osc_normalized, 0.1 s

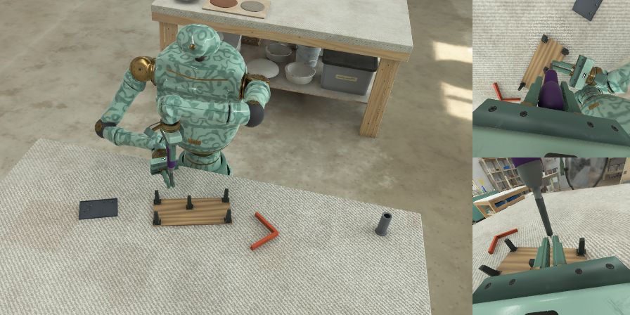R 495 1 133, 80 55 -24, 57 -82 0, 7. L 508 8 298, 0 -1 -100, -82 -57 0, 35. Base. Camera 1794 445 1441, -76 -12 -65, -21 98 7

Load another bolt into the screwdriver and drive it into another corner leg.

[-0.041, 0.003, -0.021, -0.014, 0.014, 0.000, 0.84, -0.003, 0.006, 0.013, 0.000, 0.000, 0.000, 0.54, 0.000, 0.000, 0.000]
